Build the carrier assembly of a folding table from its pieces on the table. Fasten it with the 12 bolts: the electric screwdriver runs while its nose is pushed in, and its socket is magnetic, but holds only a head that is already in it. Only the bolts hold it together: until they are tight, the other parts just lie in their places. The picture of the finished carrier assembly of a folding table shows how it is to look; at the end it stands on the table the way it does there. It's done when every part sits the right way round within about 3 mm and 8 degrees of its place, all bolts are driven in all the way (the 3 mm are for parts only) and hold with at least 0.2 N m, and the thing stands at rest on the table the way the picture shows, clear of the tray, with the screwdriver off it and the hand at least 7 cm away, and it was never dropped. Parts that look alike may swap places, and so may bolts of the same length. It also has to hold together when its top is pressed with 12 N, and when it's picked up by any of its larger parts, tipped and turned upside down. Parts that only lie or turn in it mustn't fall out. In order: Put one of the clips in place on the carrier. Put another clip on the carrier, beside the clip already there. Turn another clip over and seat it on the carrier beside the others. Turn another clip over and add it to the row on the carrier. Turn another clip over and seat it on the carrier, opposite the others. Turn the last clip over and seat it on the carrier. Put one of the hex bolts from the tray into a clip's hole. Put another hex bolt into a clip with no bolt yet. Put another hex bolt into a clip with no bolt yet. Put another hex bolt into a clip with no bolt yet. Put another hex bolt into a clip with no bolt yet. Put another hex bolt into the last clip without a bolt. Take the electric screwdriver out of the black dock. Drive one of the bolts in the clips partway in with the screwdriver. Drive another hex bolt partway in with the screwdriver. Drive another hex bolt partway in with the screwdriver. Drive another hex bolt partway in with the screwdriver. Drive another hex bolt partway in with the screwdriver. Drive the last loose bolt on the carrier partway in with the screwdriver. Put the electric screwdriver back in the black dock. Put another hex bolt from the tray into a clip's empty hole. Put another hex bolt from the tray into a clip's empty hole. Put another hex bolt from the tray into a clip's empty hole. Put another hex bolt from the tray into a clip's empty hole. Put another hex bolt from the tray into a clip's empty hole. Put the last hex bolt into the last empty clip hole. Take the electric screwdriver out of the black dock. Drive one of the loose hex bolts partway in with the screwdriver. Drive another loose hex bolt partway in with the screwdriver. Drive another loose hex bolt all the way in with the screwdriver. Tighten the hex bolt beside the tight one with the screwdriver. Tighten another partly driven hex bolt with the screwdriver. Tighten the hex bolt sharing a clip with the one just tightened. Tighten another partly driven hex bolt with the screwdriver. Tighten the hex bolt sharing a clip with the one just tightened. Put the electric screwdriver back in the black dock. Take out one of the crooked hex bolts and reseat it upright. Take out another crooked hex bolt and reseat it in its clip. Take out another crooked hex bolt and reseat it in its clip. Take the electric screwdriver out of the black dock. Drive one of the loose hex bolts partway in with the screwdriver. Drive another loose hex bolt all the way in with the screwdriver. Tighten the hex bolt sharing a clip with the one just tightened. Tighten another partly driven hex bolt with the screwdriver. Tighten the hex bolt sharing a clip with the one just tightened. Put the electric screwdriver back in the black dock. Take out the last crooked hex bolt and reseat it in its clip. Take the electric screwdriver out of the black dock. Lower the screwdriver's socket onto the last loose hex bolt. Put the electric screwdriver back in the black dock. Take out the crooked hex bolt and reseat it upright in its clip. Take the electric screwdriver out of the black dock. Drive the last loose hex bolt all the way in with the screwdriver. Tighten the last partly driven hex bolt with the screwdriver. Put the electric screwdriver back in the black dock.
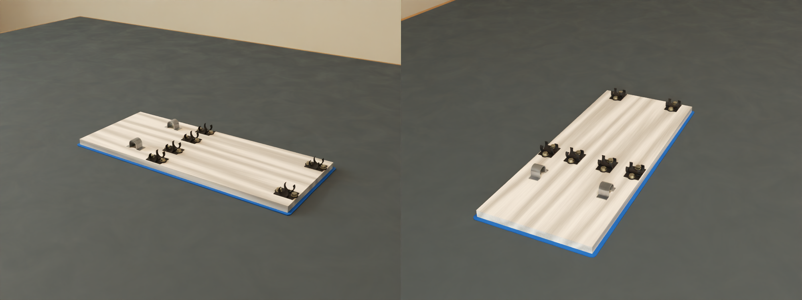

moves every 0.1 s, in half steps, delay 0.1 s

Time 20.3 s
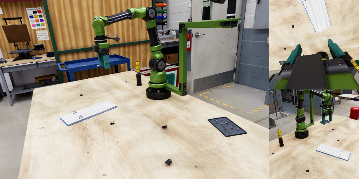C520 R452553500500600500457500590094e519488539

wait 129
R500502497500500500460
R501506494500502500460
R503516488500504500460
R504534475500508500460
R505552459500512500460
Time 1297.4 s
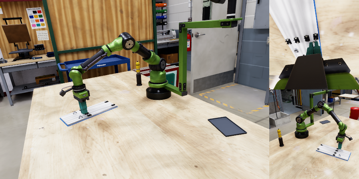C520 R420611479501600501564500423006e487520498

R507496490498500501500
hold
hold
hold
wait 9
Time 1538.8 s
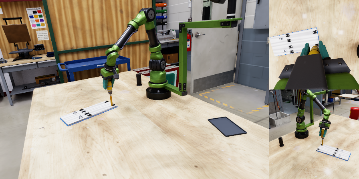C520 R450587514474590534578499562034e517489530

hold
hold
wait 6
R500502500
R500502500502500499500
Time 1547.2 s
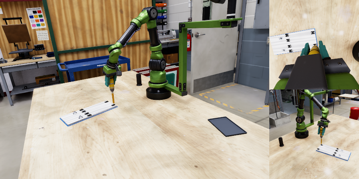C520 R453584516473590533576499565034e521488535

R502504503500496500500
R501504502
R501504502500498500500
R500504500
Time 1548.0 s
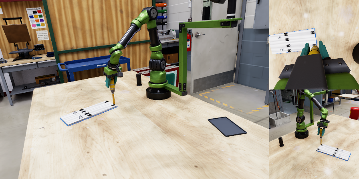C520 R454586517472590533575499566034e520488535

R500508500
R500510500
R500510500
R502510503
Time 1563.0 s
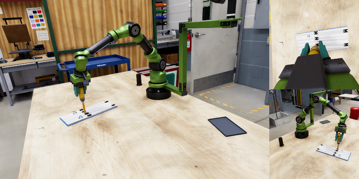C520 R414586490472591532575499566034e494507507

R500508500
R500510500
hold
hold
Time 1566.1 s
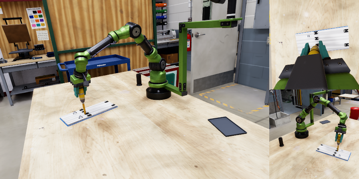C520 R414587490472591532575499566034e495508505

R500508500
hold
hold
hold
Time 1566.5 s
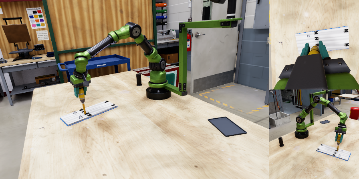C520 R414588490473591532575499566034e495508505

hold
hold
R500508500
hold
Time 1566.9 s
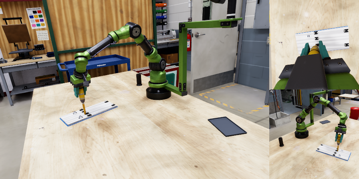C520 R414588490472591532574499567034e495508505

hold
hold
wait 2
R500504500
R500502500
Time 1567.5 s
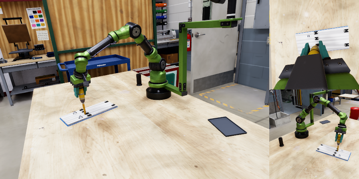C520 R414588490473591532575499566034e495508505

R500500500
R501500502
hold
R500502500
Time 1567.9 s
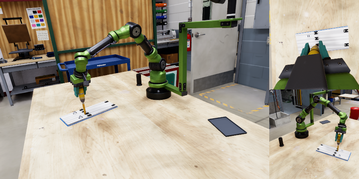C520 R414587490472591532575500566034e495507505

hold
hold
Re507504490
hold
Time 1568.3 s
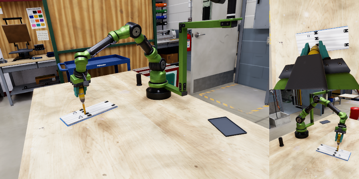C520 R414587490473591532575499566034e495508504

hold
hold
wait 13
R499502498503500498500
R497502492508500497500
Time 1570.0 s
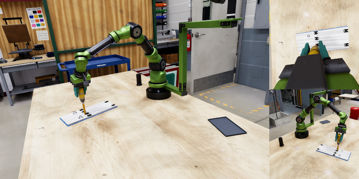C520 R414587490473591533575499566034e495508503

R496502488512500496500
R494502485516502495500
R493502483518502494500
R492504481520500493500
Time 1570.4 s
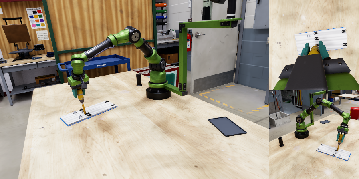C520 R413587487477587543575488565034e492515498

R492504481520500493500
R493506480520500493500
R493506480520500493500
R492508481520498493500
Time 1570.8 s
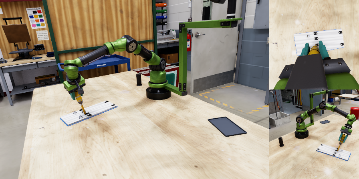C520 R411587483482581556574474562034e487527492

R492510481518498494500
R493510483516498495500
R493508487512498496500
R494508492508500497500
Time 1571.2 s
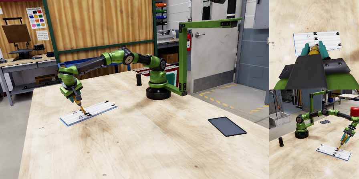C520 R410588479484574565572464559034e481541488

R496504495
R499500498
R498494501
R498486501
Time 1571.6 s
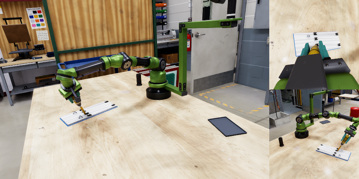C520 R410588479485574566572462558034e480544488

R500478500
R501478502498500501500
R506484508495500504500
R513488518489502505500
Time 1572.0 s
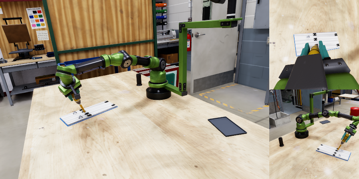C520 R410585480484575565572464559034e482539489

R522490526480502507500
R527492534473504510500
R533494538469504512500
R535496541471502511500
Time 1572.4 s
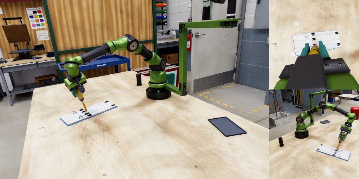C520 R415583486480584551576481562034e493517495

R535498541473502510500
R529500536474502509500
R522500526480500507500
R513498515490500503500
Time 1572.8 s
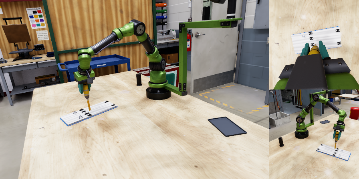C520 R422583494474590535577498564034e501503507

R506498508496500501500
hold
hold
hold
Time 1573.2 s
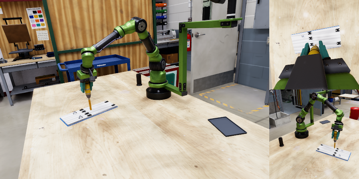C520 R422583495474591533577500564034e502502508

hold
Re507504490
hold
hold
hold
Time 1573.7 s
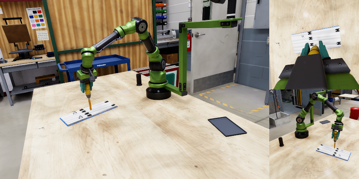C520 R422583495474591533577500564034e503502507

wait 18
R499500498
R496500498500498500500
R496502498
R496500498
R494500499
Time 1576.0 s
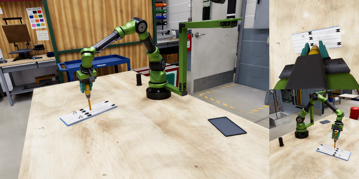C520 R422584495473591533577499564034e503503506

R493500497500498500500
R495502496
R496502498
R494500499
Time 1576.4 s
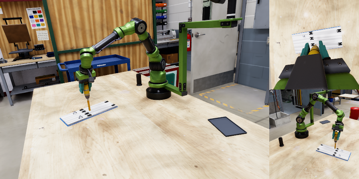C520 R420584494473591532576499565034e502503506

R494500499
R494500499500498500500
R496500498
R495500496
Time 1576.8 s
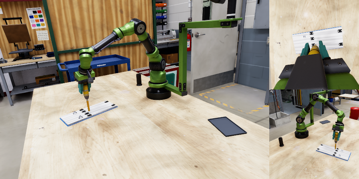C520 R419584494473591532576499566034e501504505

R493500497
R494500499500498500500
R496502498
hold
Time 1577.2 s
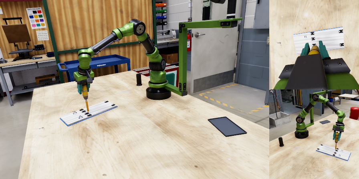C520 R418585493472591532575499566034e500505505

R497504500
R500504500
R500504500
R500504500
